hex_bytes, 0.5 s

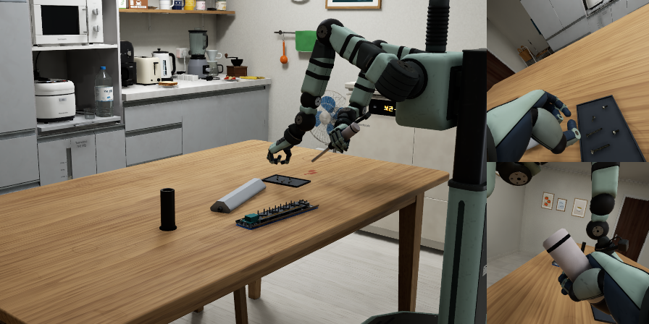R 360 437 2114, 21 69 -69, -75 -33 -56, 0, tips 13 41 100, 18 43 103, 4 30 97, -9 37 99. L 130 500 2115, 9 96 27, 98 -4 -17, 2, tips 14 -29 90, 15 -50 92, 6 -36 62, -9 -34 55. Base. Camera 1326, 0 23 97, 100 -1 0

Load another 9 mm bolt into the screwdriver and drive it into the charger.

6603F18DF9276A43B8FFF80080080080080080080080080080080080085F7E891A8EE81B466FAE800800800800800800800800800800800800800800800
